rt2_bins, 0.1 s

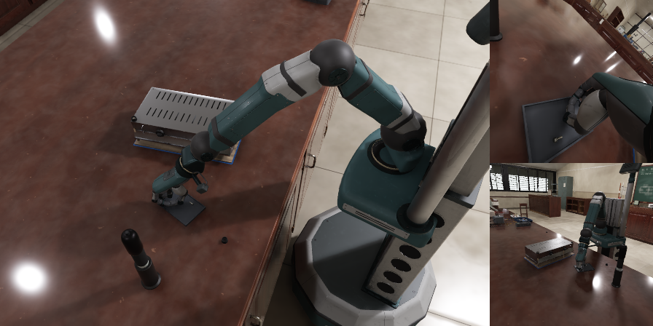R 525 441 0, -6 9 -99, 84 55 -1, 0, tips 18 40 106, 19 53 108, 7 44 66. Base. Camera 13 847 944, 34 -53 -78, -84 -53 -1

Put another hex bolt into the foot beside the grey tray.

0 128 128 131 128 128 128 254 128 128 128 128 128 128 128 128 128 128 128 128
